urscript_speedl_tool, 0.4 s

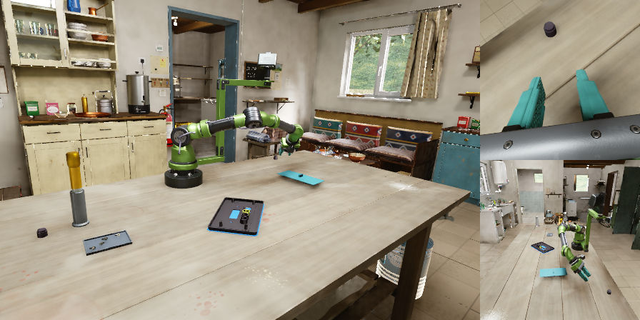R 267 359 1566, -10 67 73, 99 0 13, 42. Camera 438, 1 25 97, 100 -3 0

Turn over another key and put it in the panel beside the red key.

speedl(in_tool([0.150, -0.022, 0.181, 0.08, 0.34, -0.04]), a=5)
rq_move(142)
